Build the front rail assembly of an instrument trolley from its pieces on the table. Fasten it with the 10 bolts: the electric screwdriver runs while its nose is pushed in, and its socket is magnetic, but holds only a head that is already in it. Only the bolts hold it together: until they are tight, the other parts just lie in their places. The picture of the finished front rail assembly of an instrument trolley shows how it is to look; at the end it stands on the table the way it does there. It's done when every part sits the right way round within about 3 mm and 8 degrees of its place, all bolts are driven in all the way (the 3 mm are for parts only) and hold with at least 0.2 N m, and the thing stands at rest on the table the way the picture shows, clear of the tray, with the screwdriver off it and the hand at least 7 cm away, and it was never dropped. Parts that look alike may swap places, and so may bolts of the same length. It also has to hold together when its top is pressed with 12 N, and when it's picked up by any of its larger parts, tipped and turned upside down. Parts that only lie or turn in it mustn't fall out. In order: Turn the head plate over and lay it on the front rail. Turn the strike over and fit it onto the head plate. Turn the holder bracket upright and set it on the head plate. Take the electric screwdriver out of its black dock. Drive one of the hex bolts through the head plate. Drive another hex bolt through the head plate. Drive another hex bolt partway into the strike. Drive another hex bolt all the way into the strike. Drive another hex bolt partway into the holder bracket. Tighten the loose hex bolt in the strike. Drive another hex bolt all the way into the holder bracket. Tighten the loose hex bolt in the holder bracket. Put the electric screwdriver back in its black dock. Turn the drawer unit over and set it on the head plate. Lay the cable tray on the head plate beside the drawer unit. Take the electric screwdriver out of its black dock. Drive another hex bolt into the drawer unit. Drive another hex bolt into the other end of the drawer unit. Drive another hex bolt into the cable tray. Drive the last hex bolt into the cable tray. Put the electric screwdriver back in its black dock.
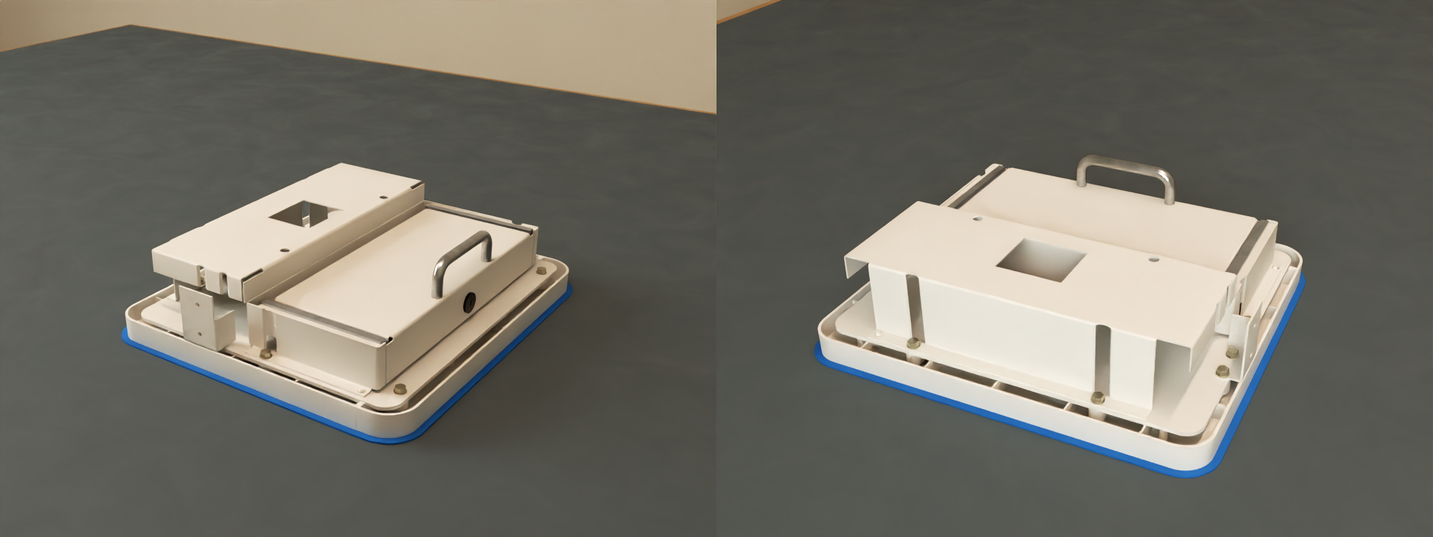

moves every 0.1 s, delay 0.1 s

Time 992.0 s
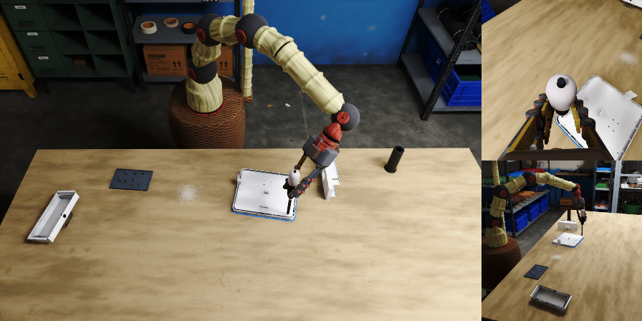C548 R544737436448578464442499581029e510653535

R499497501
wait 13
R499498501
R499499502
R499500502
R499502502
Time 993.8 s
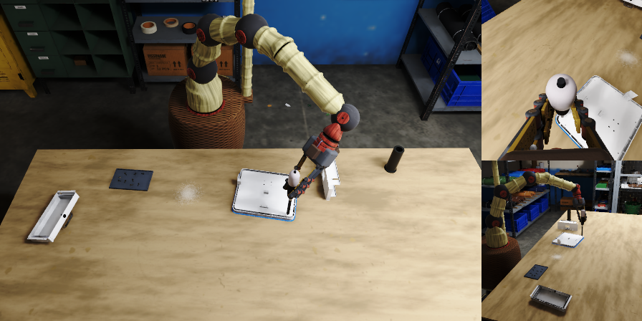C548 R544737436448578464442499581029e510653536

R499497501
hold
R499498501
hold
hold
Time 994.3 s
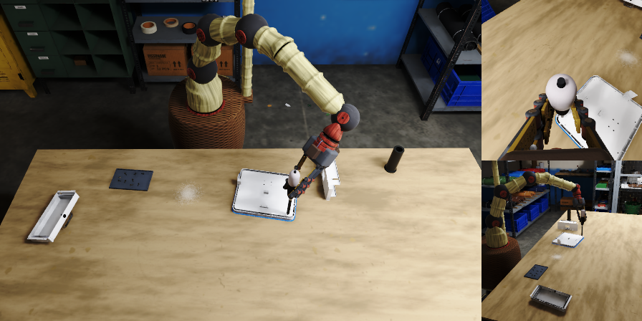C548 R544737436448578464442499581029e510653535

hold
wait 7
R498498501
R497498501
hold
R498498501
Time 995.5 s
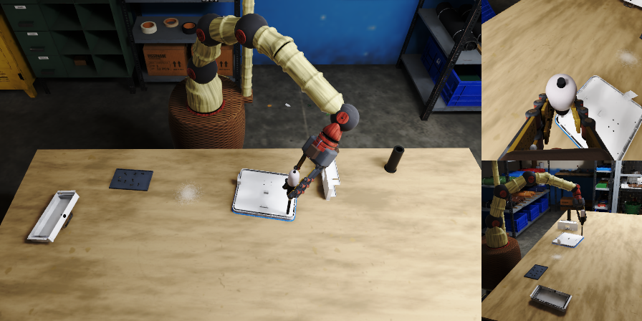C548 R544737436449578464441499581029e510653535

hold
R500498501
R500499501
hold
hold
R499497502
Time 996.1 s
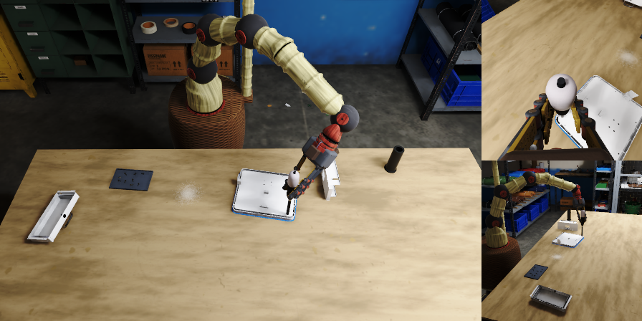C548 R544738436448578464442499581029e510654535

hold
hold
hold
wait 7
R500498501
R500500501
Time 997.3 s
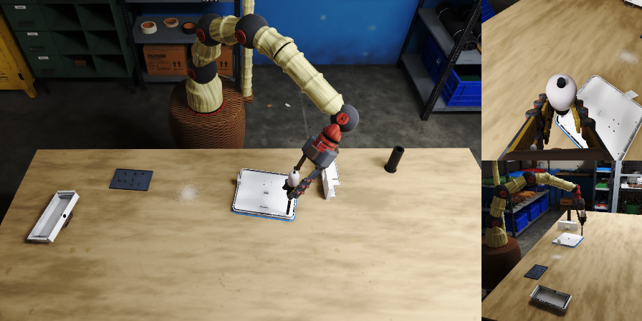C548 R544738436448578464441499581029e510653535

R500500501
R500500501
R499497501
hold
hold
hold
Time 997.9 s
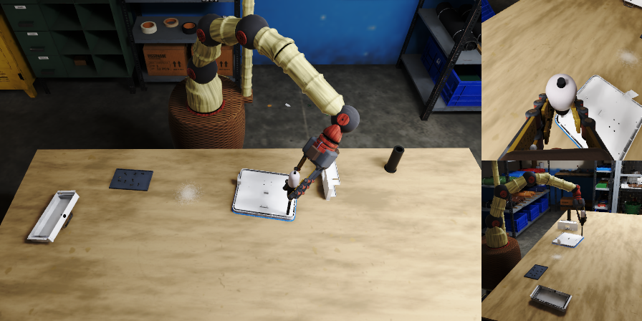C548 R544738436448578464441499581029e510654535

hold
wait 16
R501498502
R502499502
hold
R500499501
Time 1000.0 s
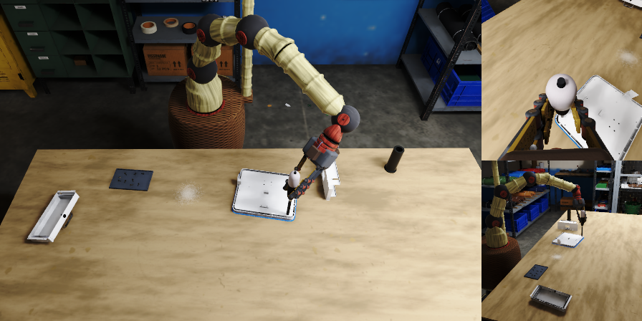C548 R544738436448577464442498581029e511654535

R498499501
R496499501
R497499503
R499499503
R500499500500500500500
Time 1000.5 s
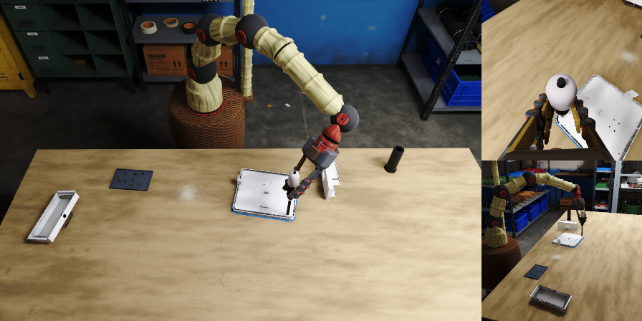C548 R544738436449578463441499581029e510654536

R500498497
hold
hold
hold
hold
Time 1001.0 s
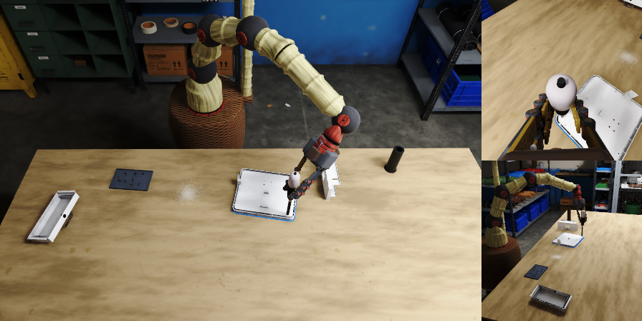C548 R544738435448578465442498581029e510654534

hold
hold
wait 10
R501498502
R503498503
R503498503
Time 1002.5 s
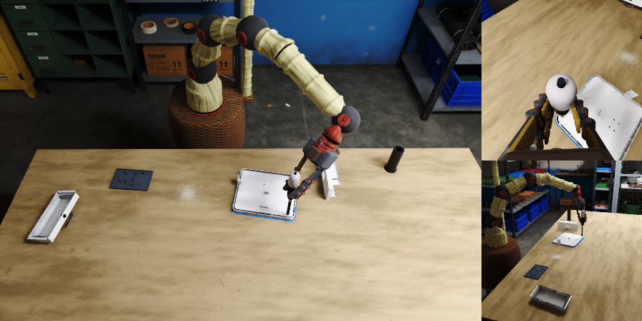C548 R545738436448577464442498581029e511654535

hold
hold
R501499501
hold
hold
hold
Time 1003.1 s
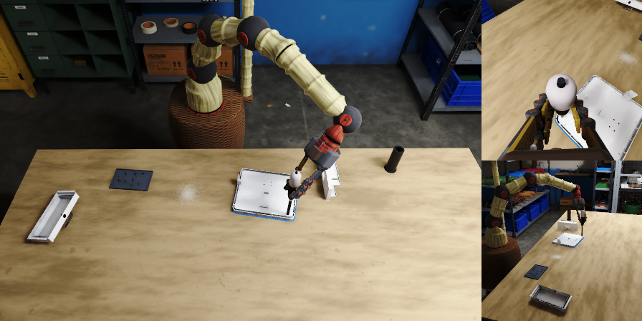C548 R545738436447576464442498581029e511655535

hold
hold
hold
Re501496497
hold
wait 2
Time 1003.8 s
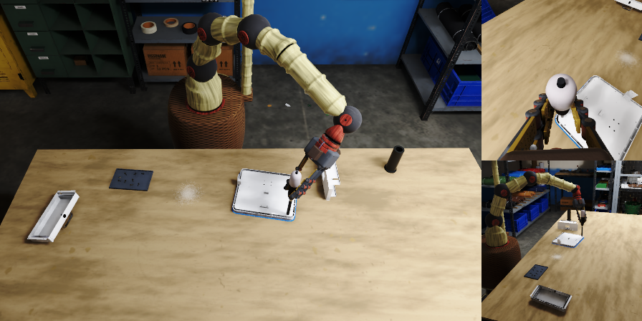C548 R545738436447576464441498581029e512654534

hold
hold
hold
hold
hold
hold
hold
hold
hold
R501498501
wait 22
R500499501
R497500501
R495501501
R496501501
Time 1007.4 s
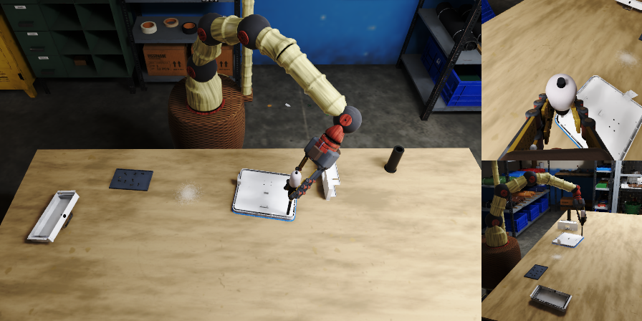C548 R545738436447577464441498581029e511653535

R498501501
R499502501
R499502501
hold
R499502501
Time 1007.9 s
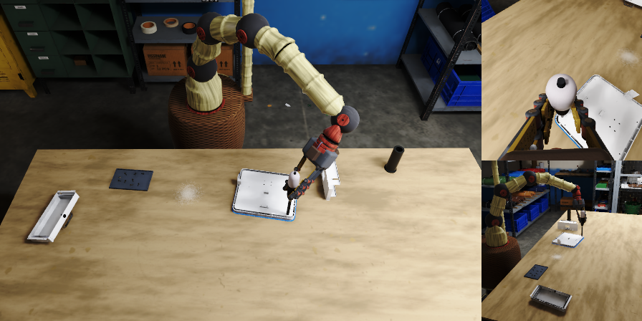C548 R544739436448577464441499581029e511653535

hold
R499502501
R498502501
R498503501
hold
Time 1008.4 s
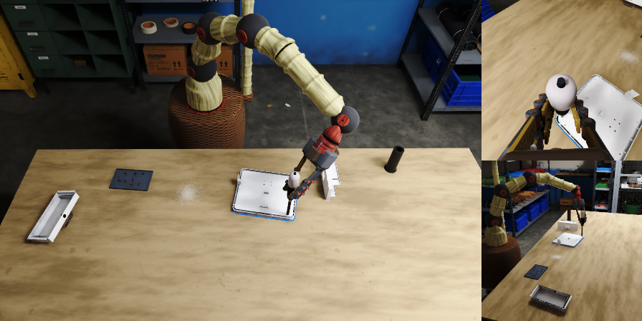C548 R544739436448577464441499581029e511653535

hold
hold
hold
R499502501
hold
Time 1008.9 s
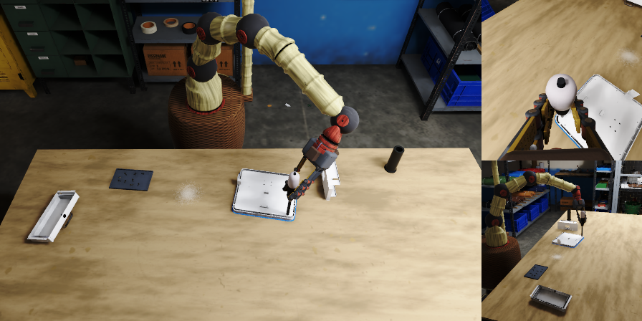C548 R544739436448577464441499581029e511653535

R499503501
hold
hold
hold
hold
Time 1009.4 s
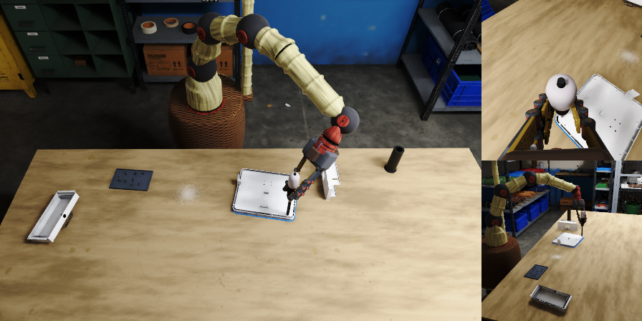C548 R544740436448577464441499581029e511653534

hold
R498503501
hold
hold
hold
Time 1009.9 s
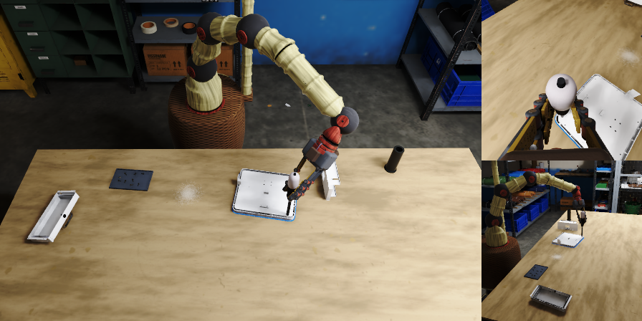C548 R544740436448577464441499581029e511653534

hold
R499503501
hold
hold
hold
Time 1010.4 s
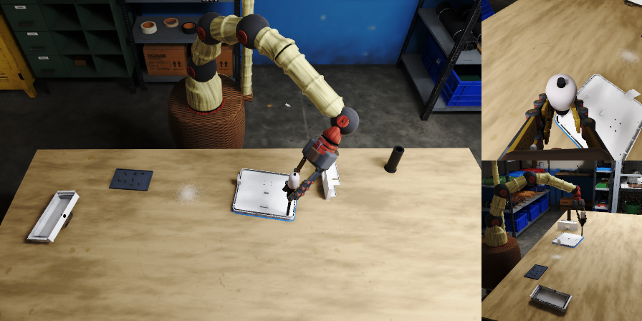C548 R544740436448577463441499581029e511653534

hold
hold
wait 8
R498503501
hold
hold
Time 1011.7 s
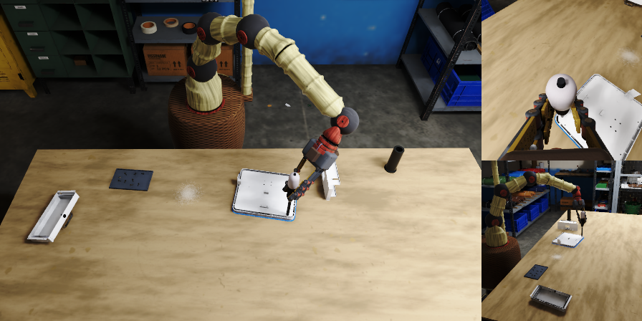C548 R544740436448577464441499581029e511654534

hold
hold
hold
R499502501e504494495
R499499501
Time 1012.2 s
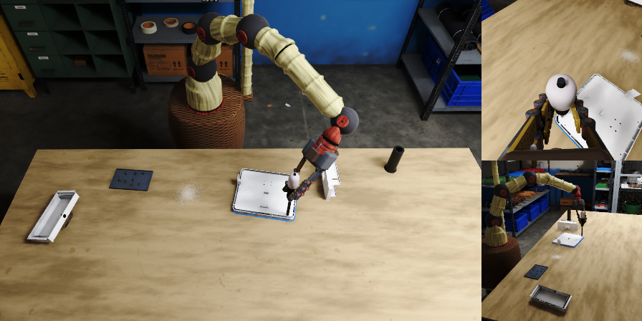C548 R544740436448577464441499581029e511653534

R498496501
R498495502
R498491502
R498490502
R499488502
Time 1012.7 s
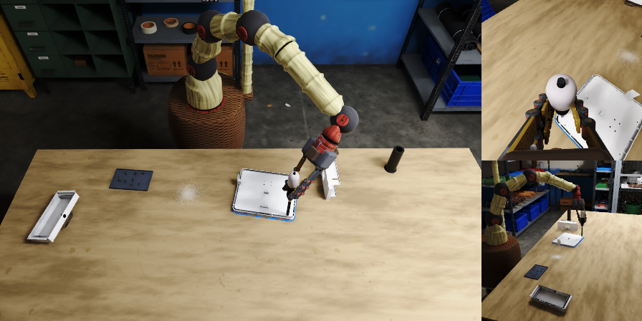C548 R544739436449578464441499581029e511650535

R499491502
hold
hold
hold
hold
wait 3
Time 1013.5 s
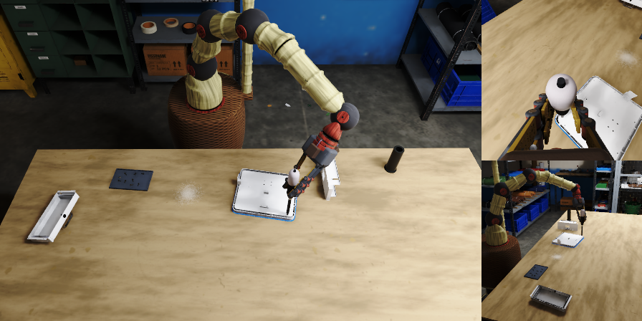C548 R544736436449578464441499581029e510649535

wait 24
R496493501500501500500
R490487502500502499500
R476486506500505498500
R460490510501509497500
R449496512501511496500
R445498512501512496500
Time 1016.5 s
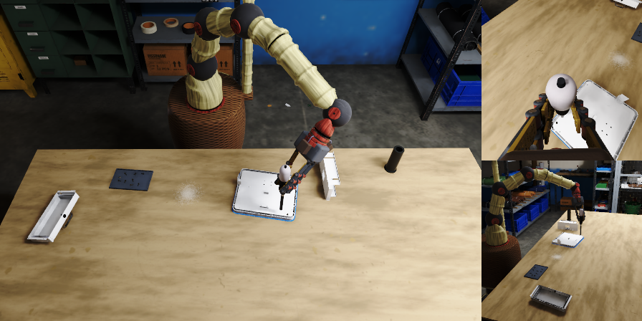C548 R534733438448579468447500585029e504644537

R444499513501513497500
R446498513502513497500
R447497513502513497500
R447497513501514498500
R446497513501514498500
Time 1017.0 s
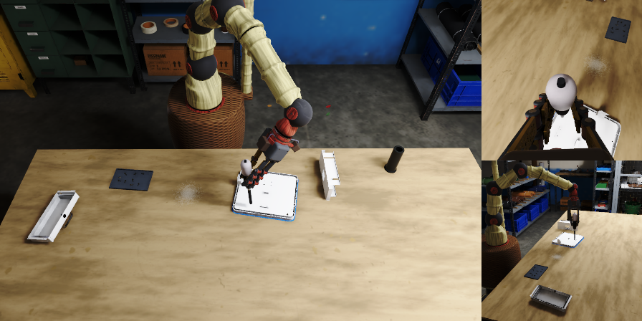C548 R505733444448584481468501595029e489637541

R445497513501514498500
R444497514501514499500
R445497515502514500500
R446497516502514500500
R446496515501514500500
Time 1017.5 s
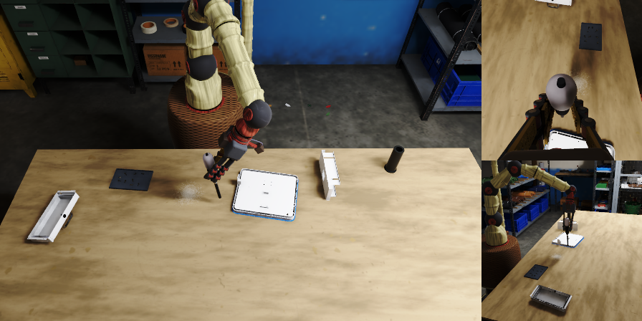C548 R476733451448586496493500600029e476633544

R445496516501514501500
R445497516501514502500
R446498515502514502500
R448498514502514502500
R449497514501514503500
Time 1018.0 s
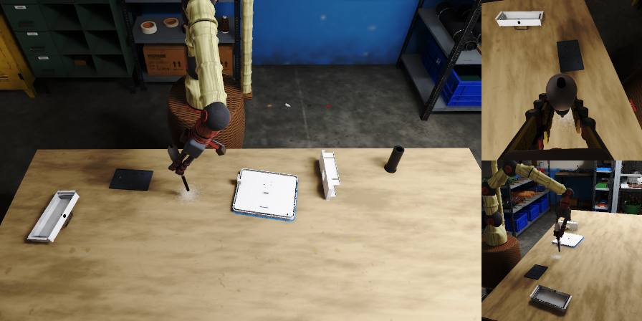C548 R447733458449585512519498598029e466631546

R450496513501514503500
R450496513502514504500
R450497512502513504500
R450498512502513505500
R451497512501513505500
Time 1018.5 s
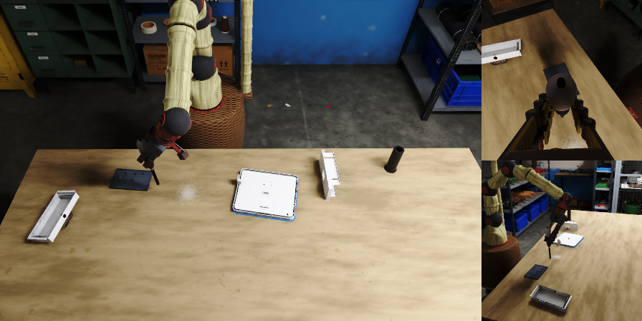C548 R420733465450582527544497590029e458632543

R455498512501512505500
R458498511501511505500
R470504507502508504500
R485512503501504502500
R496512500500501502500
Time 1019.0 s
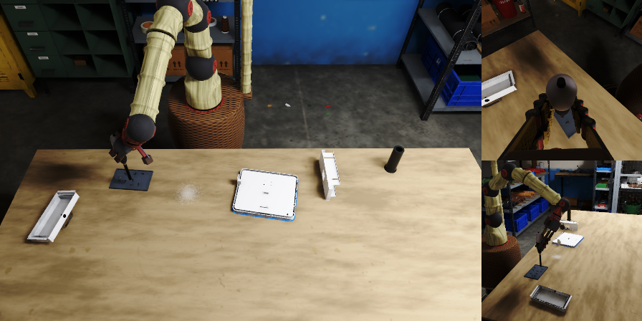C548 R397733470452578540562498578029e449635537

R500505501
hold
hold
hold
hold
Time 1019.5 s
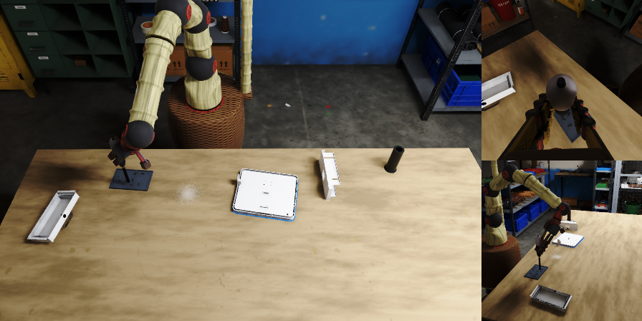C548 R396737471451577540563499578029e449637536

hold
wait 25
R501499500
R501501500
R501503500
R502503500
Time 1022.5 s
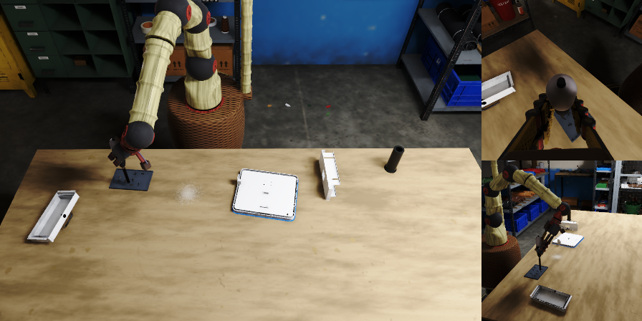C548 R396738470451577540563499578029e449637535

R502503500
R502502500
R501502500
R501501500
R500501501
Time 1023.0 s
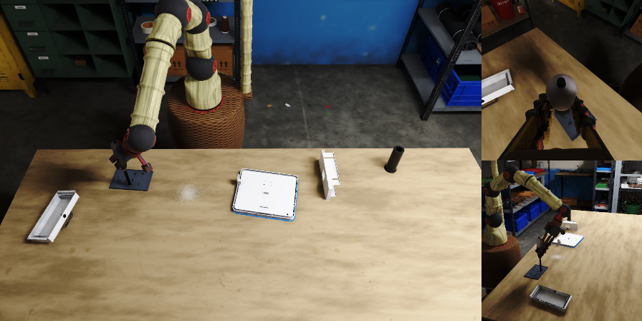C548 R397740470451577540563499578029e449638534

R500498501
hold
hold
hold
hold
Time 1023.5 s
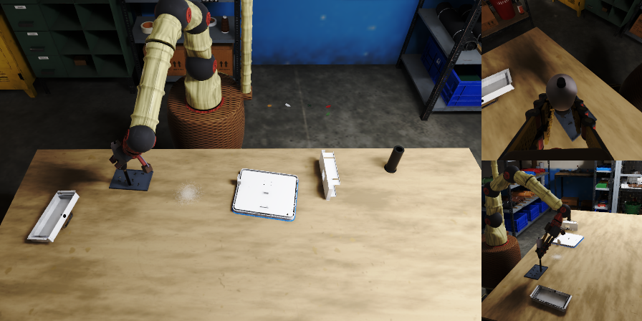C548 R397741470451577540563499578029e449638534

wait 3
R501498501
R501498502
R504499505500498500500
R507499508500495499500
R509498510500493499500
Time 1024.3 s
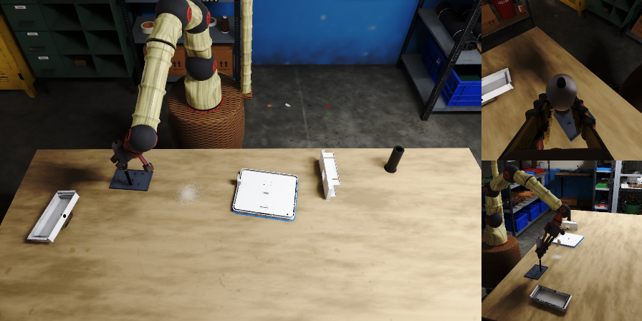C548 R398741471450577539561499579029e449638535

R511498512500493500500
R512498512499493500500
R512498512500492500500
R512499512500492499500
R511499511500493499500
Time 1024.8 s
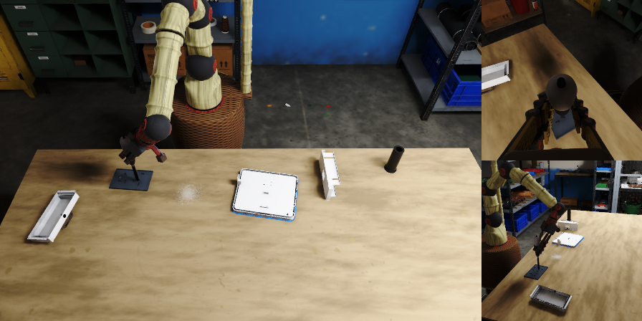C548 R403741476445578531549500587029e453633544

R511499512500493500500
R512499512501492500500
R512499512501493500500
R511499511501493500500
R508499508501495500500
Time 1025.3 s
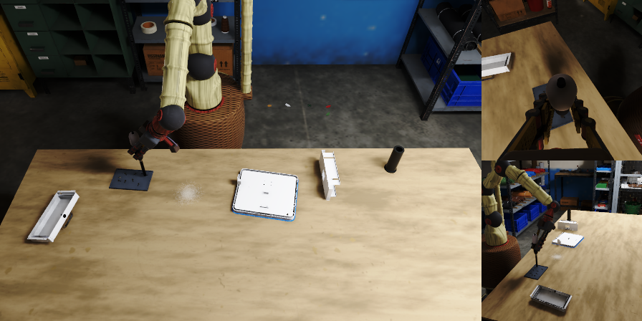C548 R410741482441577523537500593029e457630553

hold
R501499501500500499500
hold
hold
hold
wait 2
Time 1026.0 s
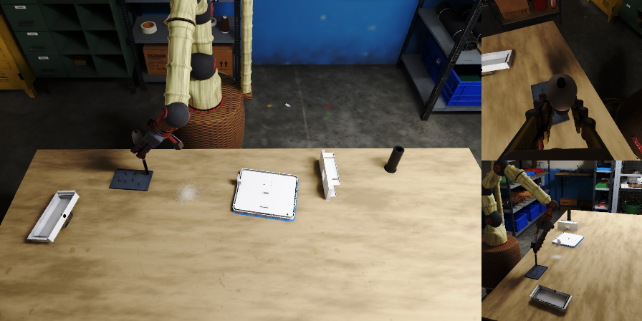C548 R411741483440577522533499594029e458629556

R499499501
hold
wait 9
R500499502500498500500
R501499502500495500500
R502499503500493500500
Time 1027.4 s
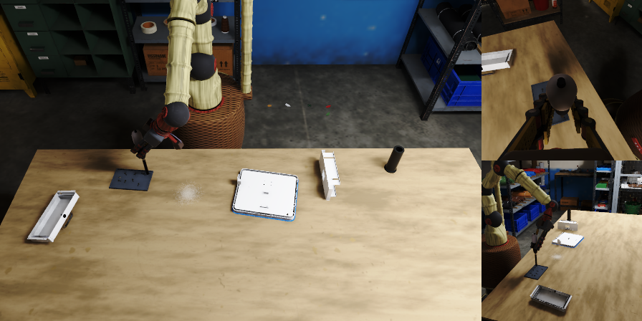C548 R411741483440577521532499595029e458629557

R503499504500492500500
R503499504500491500500
R504499503500491499500
R503499503500494499500
R501499502500497500500
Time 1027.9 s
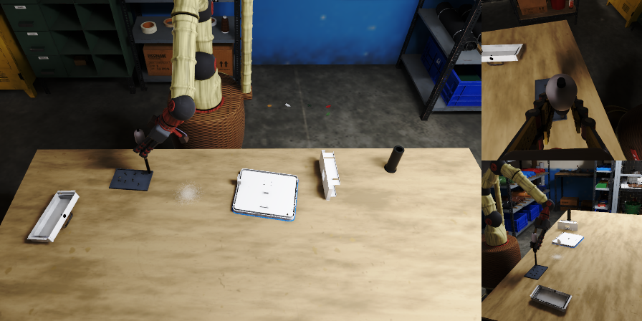C548 R413741485437577511516499599029e459628563

hold
hold
hold
hold
hold
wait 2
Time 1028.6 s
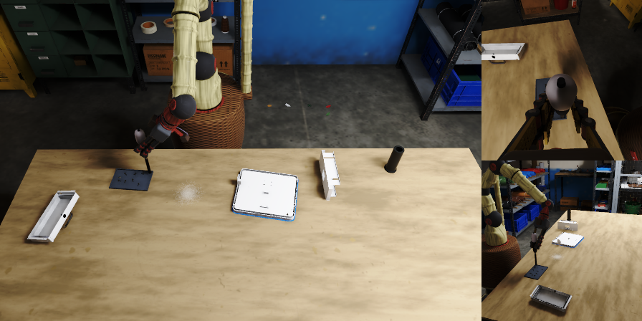C548 R414741485437577510515500599029e459627565

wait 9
R499497501
R498494500501500499500
R495492498502498496500
R488493493505495491500
R481498488508491487500
R475502482510487482500
